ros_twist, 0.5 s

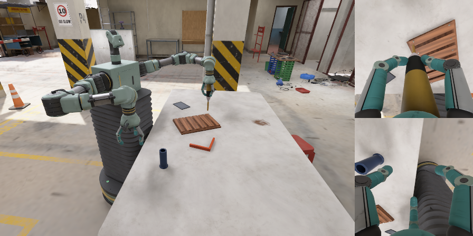R 411 -339 169, -1 0 -100, -100 7 1, 96, tips 0 -56 147, 48 28 147, -49 28 147. L 554 393 195, 6 -2 -100, 80 -60 6, 30, tips 0 24 145, 16 -12 145, -21 -12 146. Base. Camera 981 -919 702, -42 78 -47, 88 47 0

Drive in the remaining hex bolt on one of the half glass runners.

right_twist: {linear: {x: 0.000, y: 0.000, z: 0.000}, angular: {x: 0.00, y: 0.00, z: 0.00}}
right_gripper: {position: 0.096}
right_thumb: {thumb_x: 0.000, thumb_y: 0.000, thumb_z: 0.000}
right_index: {index_x: 0.000, index_y: 0.000, index_z: 0.000}
right_middle: {middle_x: 0.000, middle_y: 0.000, middle_z: 0.000}
left_twist: {linear: {x: -0.001, y: -0.001, z: -0.010}, angular: {x: 0.00, y: 0.00, z: 0.00}}
left_gripper: {position: 0.015}
left_thumb: {thumb_x: 0.000, thumb_y: 0.000, thumb_z: 0.000}
left_index: {index_x: 0.000, index_y: 0.000, index_z: 0.000}
left_middle: {middle_x: 0.000, middle_y: 0.000, middle_z: 0.000}
cmd_vel: {linear: {x: 0.000, y: 0.000}, angular: {z: 0.000}}
